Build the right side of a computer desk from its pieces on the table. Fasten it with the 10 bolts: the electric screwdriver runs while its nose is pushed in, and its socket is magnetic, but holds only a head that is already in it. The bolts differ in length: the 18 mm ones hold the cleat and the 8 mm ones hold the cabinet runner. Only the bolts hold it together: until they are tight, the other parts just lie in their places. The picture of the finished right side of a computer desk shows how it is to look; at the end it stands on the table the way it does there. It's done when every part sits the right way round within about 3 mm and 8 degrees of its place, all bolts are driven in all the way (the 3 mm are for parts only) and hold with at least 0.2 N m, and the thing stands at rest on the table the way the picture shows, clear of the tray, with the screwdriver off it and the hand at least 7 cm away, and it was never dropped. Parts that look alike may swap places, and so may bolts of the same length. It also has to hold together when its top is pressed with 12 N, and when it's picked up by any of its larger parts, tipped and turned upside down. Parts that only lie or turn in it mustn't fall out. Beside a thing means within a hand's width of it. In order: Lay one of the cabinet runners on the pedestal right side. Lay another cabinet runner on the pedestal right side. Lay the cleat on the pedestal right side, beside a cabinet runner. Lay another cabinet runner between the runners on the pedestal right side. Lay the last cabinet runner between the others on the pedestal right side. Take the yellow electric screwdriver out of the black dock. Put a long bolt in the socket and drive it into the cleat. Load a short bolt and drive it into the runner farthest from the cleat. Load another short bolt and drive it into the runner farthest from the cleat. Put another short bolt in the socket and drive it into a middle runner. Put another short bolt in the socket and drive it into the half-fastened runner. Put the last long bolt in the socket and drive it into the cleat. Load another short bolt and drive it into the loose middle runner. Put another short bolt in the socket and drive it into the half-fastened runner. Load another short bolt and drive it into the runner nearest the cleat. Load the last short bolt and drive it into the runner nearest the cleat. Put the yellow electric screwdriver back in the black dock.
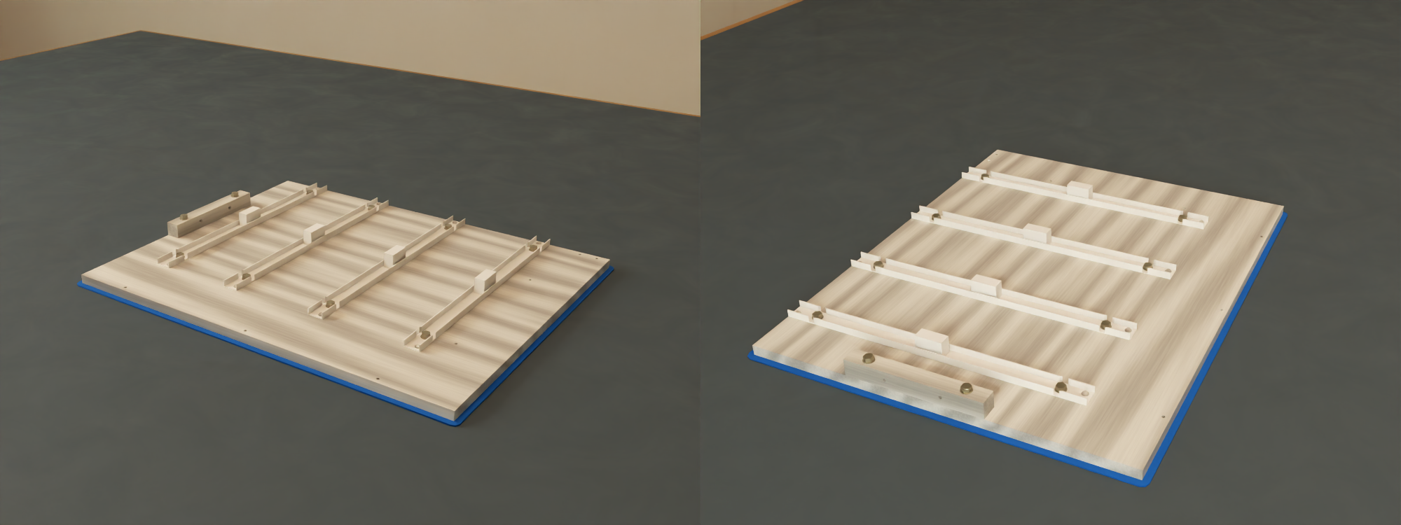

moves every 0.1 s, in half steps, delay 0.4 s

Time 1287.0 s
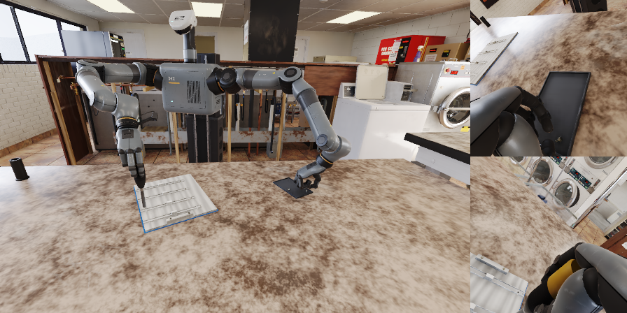C522 R423577412504600497533496406027t517527623i526570625m506570624r486542556e350506494 L577613448515599504597486480001t517466607i525441609m506456575r487460567e561510500

Ri500483495m499484493
Ri500483495m499484494
Ri500483495m499484494
Ri500483495m499484494
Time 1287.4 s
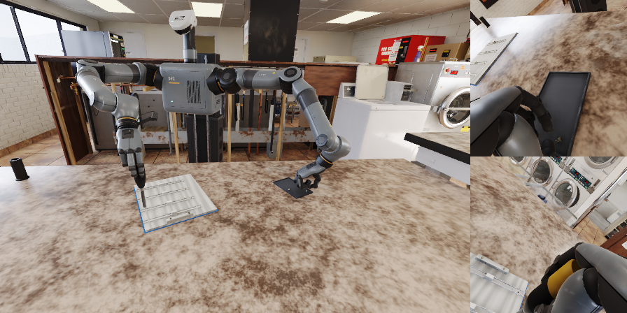C522 R423577412504600497533496406027t517527623i526570625m506570624r486542556e350506494 L577613448516599504597485480001t517466607i525441609m506456575r487460567e561510500

Ri500483495m499484494
Ri500483495m499484494
Ri500483495m499484494
Ri500483495m499484493
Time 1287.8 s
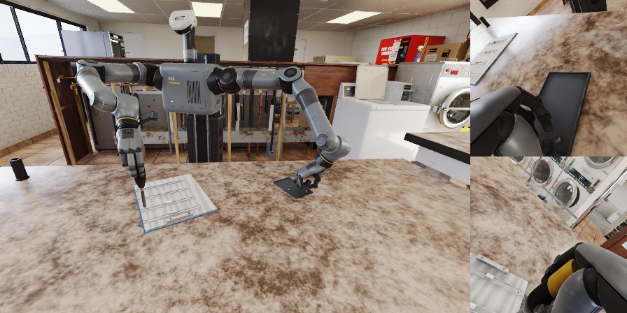C522 R423577412504600497533496406027t517527623i526570625m506570624r486542556e350506494 L577613448516599504597485480001t517466607i525441609m506456575r487460567e561510500

Ri500483495m499484493
Ri500483495m499484494
Ri500483495m499484494
Ri500483495m499484494
Ri500483495m499484494
Ri500483495m499484494
